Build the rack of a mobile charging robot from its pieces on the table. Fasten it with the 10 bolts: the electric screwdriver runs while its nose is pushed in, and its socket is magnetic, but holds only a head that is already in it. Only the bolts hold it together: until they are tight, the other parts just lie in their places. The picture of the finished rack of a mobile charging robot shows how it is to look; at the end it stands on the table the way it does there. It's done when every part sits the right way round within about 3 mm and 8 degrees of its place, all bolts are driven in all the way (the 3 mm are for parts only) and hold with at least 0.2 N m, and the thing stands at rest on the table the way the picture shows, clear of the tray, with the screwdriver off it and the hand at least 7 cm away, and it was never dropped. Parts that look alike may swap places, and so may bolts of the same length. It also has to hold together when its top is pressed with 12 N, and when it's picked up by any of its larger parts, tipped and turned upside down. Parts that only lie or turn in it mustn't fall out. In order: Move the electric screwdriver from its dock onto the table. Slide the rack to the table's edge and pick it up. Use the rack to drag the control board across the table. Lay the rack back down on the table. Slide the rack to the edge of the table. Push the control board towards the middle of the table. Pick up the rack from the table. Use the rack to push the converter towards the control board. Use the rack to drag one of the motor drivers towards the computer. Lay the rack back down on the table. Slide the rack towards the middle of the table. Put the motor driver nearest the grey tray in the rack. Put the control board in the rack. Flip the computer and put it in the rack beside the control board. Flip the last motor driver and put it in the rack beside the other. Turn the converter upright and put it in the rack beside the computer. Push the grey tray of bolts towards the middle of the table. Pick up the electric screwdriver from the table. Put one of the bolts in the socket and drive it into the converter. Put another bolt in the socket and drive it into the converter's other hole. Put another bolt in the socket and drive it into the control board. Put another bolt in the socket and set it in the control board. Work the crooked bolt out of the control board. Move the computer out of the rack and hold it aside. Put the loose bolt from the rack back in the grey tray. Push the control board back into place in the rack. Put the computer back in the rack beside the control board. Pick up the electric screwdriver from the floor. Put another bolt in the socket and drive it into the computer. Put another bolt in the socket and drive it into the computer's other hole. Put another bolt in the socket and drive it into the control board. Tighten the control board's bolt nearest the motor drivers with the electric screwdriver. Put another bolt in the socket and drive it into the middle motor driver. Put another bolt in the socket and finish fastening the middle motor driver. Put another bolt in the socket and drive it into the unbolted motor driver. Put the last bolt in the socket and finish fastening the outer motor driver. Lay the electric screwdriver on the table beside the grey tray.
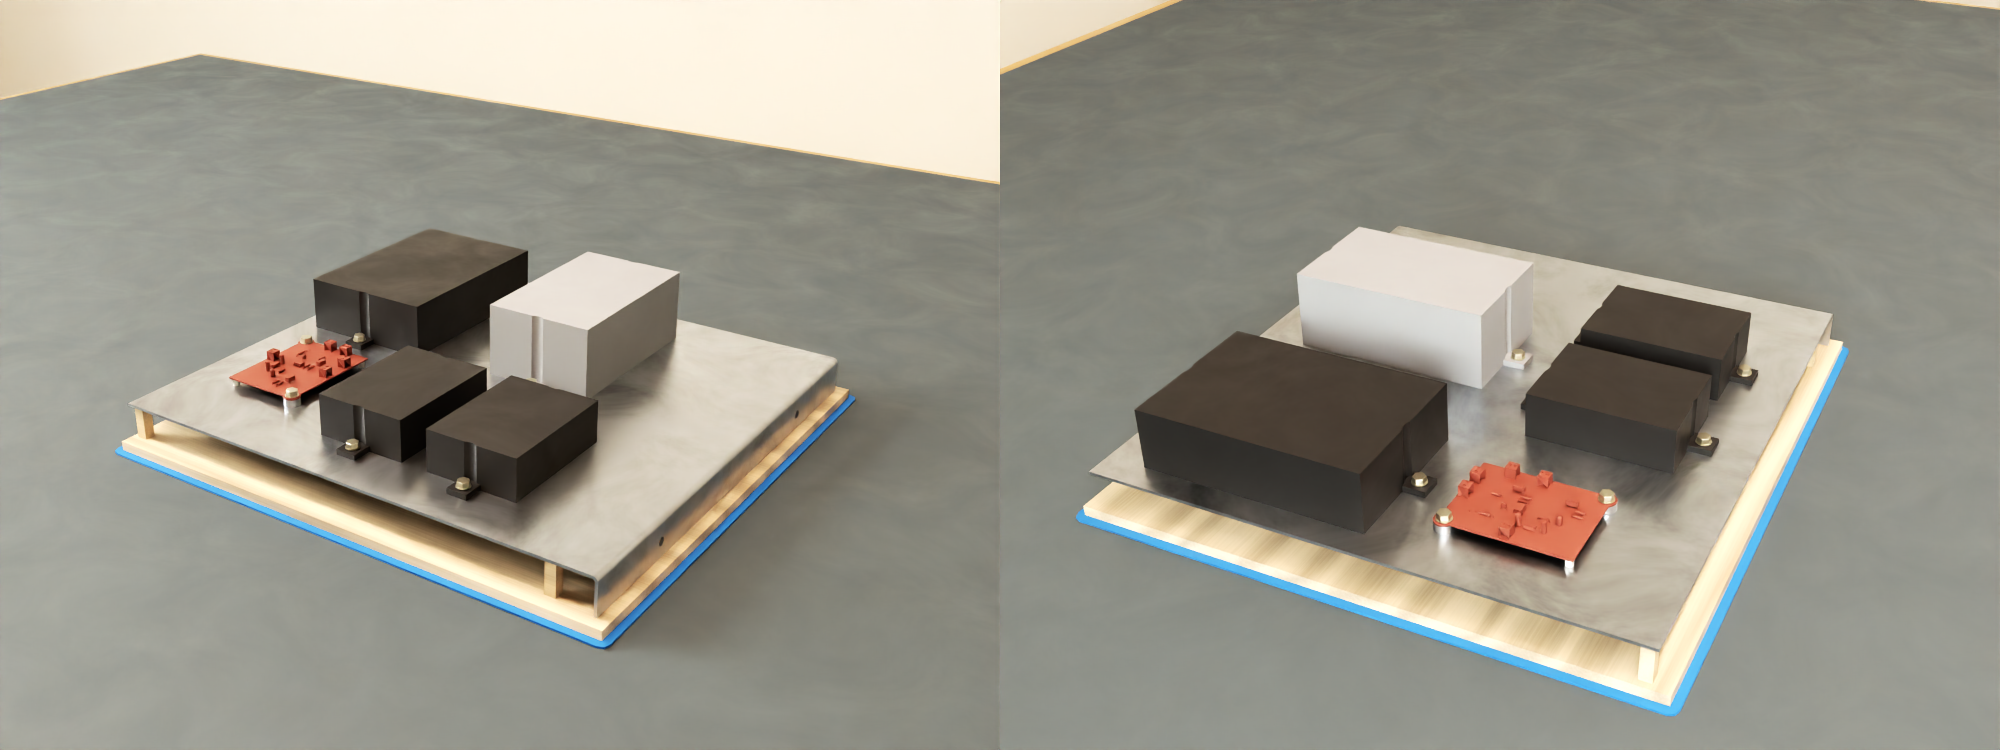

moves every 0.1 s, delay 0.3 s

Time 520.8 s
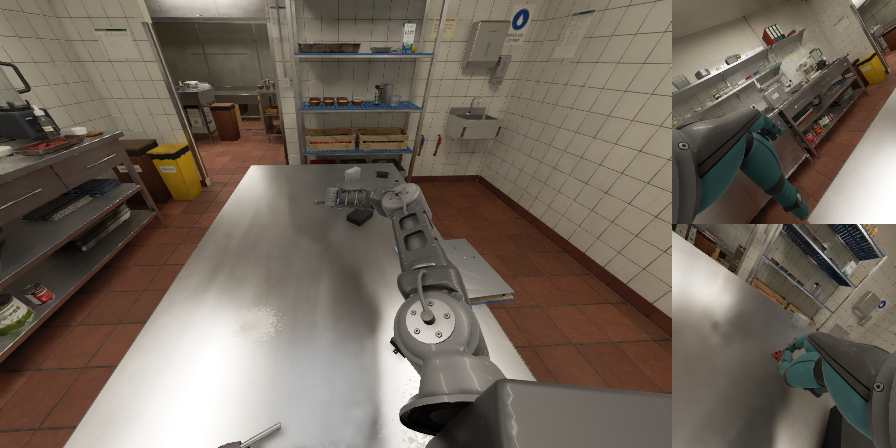C537 R502647477506595529518470594000t533578594i529610621m505540564r490537559e543576369 L393606178454587521577550461096t515512623i522394624m504394625r488393622e493583089 E415537

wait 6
R500501500
hold
hold
Ri500500501
R500501500
hold
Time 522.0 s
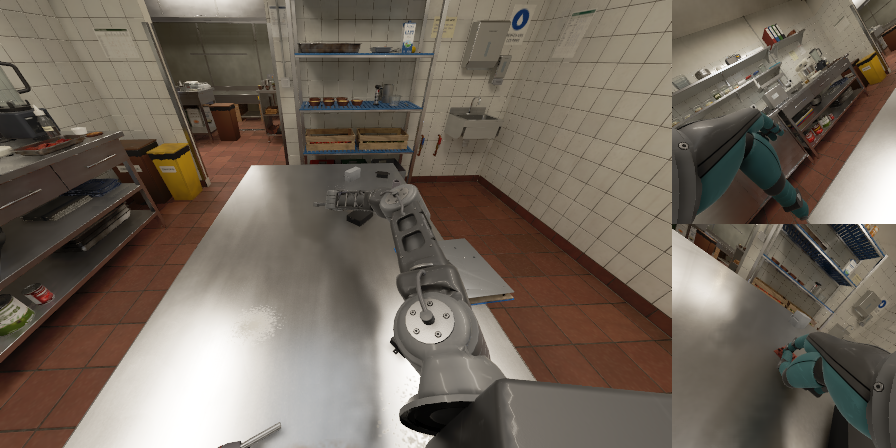C537 R502649477506595530518470594000t533578594i529610621m505540564r490537559e543576369 L393606178454587521577550461096t515512623i522394624m504394625r488393622e493583089 E415537

Ri500501500
R500501500
Ri500499500
Ri500499500
Ri500499500
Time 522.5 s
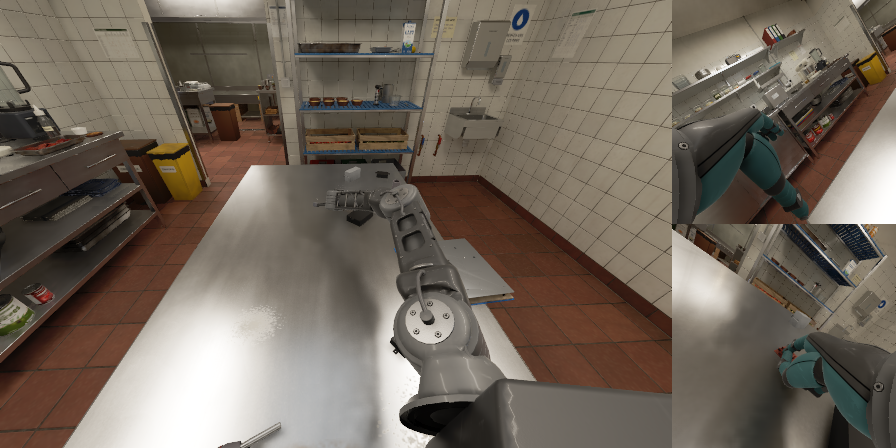C537 R502649477506595530518470594000t533578594i529611622m505540564r490537559e543576369 L393606178454587521577550461096t515512623i522394624m504394625r488393622e493583089 E415537

Ri500501499
hold
Ri500499499
R499500499i500498500
R497501497
R496501495
R496501495i500498501
